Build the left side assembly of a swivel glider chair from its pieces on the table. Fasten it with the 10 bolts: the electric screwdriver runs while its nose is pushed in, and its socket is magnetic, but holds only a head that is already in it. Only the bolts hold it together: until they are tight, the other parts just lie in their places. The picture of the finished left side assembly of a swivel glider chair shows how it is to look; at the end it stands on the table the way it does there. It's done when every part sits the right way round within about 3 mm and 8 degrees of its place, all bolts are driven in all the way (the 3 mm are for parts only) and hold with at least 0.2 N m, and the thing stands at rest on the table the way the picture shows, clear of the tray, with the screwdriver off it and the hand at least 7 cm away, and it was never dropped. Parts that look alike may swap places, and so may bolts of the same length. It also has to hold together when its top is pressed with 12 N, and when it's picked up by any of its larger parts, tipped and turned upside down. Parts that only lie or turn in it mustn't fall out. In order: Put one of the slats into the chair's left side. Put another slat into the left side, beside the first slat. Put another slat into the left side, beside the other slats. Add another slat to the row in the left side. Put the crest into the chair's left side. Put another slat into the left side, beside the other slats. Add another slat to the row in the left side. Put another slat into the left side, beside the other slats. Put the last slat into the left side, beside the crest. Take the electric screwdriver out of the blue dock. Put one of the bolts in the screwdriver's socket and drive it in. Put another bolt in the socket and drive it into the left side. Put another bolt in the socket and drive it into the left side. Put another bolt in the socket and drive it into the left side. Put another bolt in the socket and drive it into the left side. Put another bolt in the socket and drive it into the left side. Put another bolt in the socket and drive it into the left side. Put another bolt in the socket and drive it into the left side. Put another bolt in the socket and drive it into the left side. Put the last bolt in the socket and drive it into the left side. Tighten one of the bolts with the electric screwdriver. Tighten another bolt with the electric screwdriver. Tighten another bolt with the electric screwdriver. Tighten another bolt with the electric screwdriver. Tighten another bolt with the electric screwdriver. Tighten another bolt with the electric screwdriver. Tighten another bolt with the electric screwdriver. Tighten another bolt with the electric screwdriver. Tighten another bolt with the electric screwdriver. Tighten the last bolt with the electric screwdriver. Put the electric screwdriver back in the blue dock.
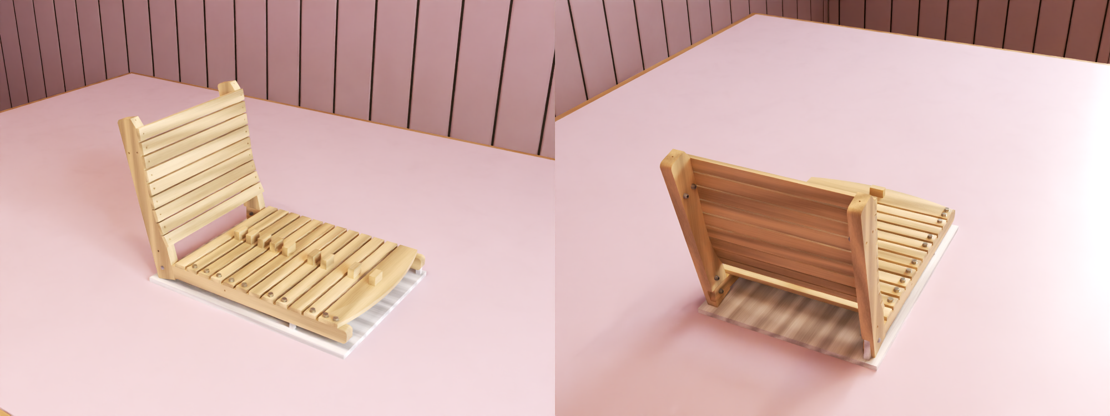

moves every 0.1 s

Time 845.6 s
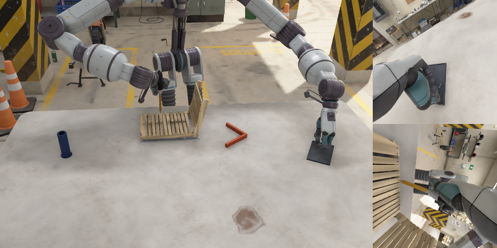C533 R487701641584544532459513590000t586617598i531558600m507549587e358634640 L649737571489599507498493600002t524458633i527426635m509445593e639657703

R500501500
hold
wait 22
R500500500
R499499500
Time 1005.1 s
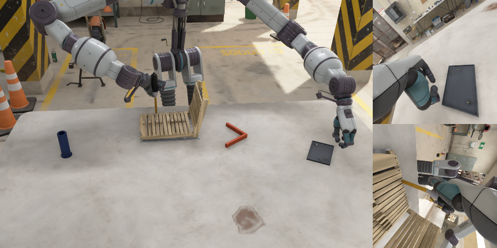C533 R482703635590543509484514598000t586617598i531558600m507549587e350618643 L668731563500600500483500599001t524458633i527426635m509446593e638655697

hold
hold
hold
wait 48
L499500501
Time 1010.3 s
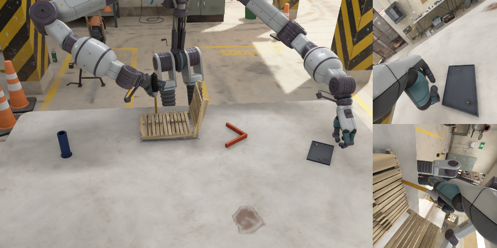C533 R482703635590543509484514598000t586617598i531558600m507549587e350618643 L668731563500600500483500599001t524458633i527426635m509446593e638655697

R500501500 L493502507500502500500
R500503499 L486505513501505501500
R500504500 L484507515502509503500
R500504500 L485505512503513505500
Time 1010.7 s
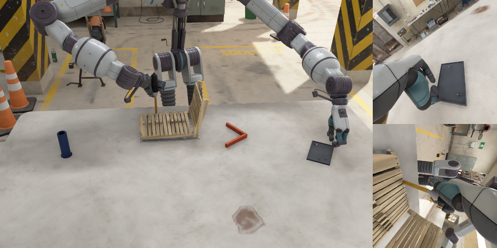C533 R483703635590544509484514598000t586617598i531558600m507549587e350619643 L662733569497600502493498600001t524458633i527426635m509446593e639656702

R499504500 L487505511504515506500
L486506510504516506500
R499503500 L484506511503512505500e501499500
R499503500 L483505512502506503500
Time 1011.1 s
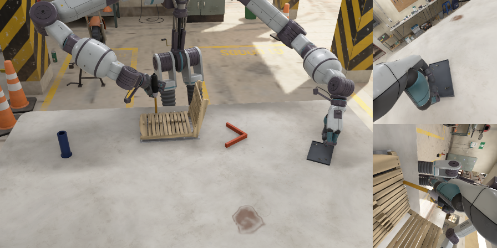C533 R482704635589544509484514598000t586617598i531558600m507549587e350619643 L655736574491599507513494599001t524458633i527426635m509446593e639656701

L484506512501503501500
L484506509
L486507505
L491507502
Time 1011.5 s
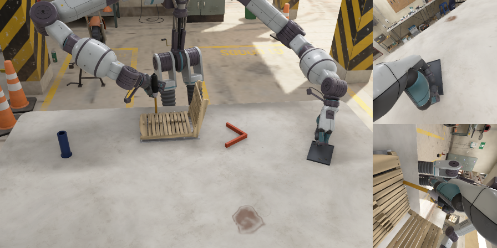C533 R482704635589544508484515598000t586617598i531558600m507549587e350619643 L649738577491599508514494599001t524458633i527426635m509446593e639658706

L495508501
L496507500
L498506500
L499505501
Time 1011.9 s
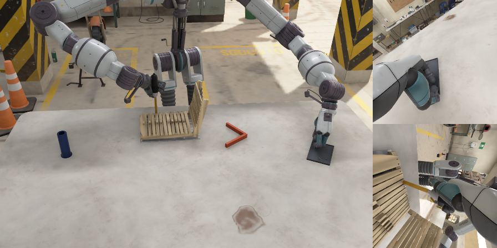C533 R482704635589544509484514598000t586617598i531558600m507549587e350619643 L648742578491599508514493599001t524458633i527426635m509446593e638660706

L500505500
L500505499
hold
L500502500i500499501
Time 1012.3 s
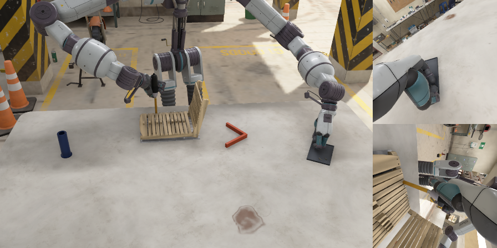C533 R482704635590544508484515598000t586617598i531558600m507549587e350619643 L648743578491599508514494599001t524457633i527427634m509446593e638660706

Lt500497500i500500501
Lt500494500i500503501
Lt500495500i500504501
Lt500496500i500504501
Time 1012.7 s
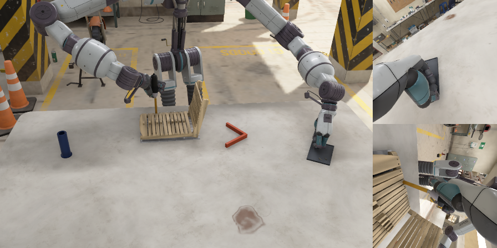C533 R482704635590544508484515598000t586617598i531558600m507549587e350619643 L648743577491599508514494599000t524452633i527430635m509446593e638660706

Lt500497500i500504501
Lt500497500i500504501
Lt500500499i500501500
Lt501497499i501502499m500500498
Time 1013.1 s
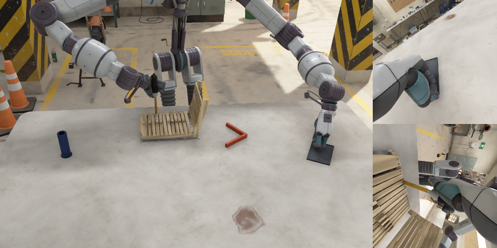C533 R482704635590544508484515598000t586617598i531558600m507549587e350619643 L648743577491599508514494599000t524451633i528433635m509446593e638660706

Lt501495498i501504498m500501496
Lt501494498i501505498
Lm500500496
L500500501m500500496
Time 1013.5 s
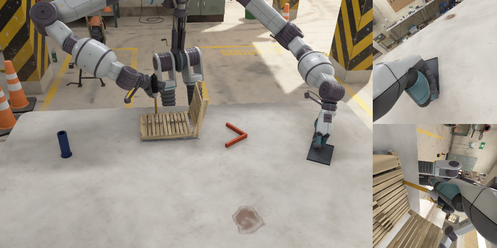C533 R482704635590544508484515598000t586617598i531558600m507549587e350619643 L648743578491599508514494599000t524449633i528434635m509446588e638660706

L500498501m500500496
L500495500m500500496
L500492499m500500496
L500490500m500500496
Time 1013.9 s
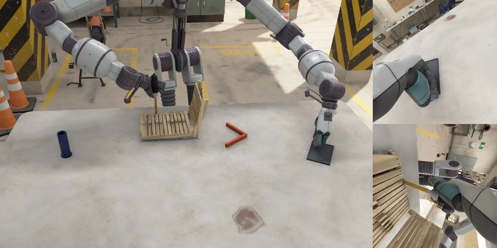C533 R482704635590544508484515598000t586617598i531558600m507549587e350619643 L648740578491599508514493599000t524449633i528434635m509446582e639660706

L500490500m500500497
R500502500 L500491500m500499497
L499492500
L499495500i500503498m500499499
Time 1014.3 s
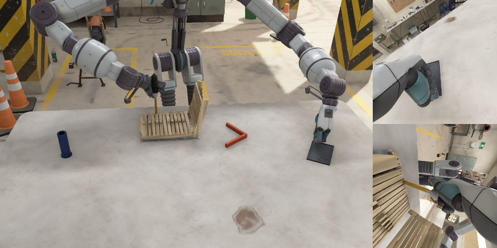C533 R482704635590544508484514598000t586617598i531558600m507549587e350619643 L648736578491599508514494599000t524449633i528435635m509445579e640659707

L500498500
hold
hold
hold
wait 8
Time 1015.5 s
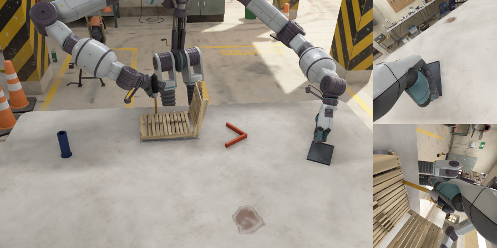C533 R482704635590544508484514598000t586617598i531558600m507549587e351619643 L648736578491599508514493599000t524449633i528434634m509445579e640658707

hold
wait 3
Lt502495497i501503499
hold
hold
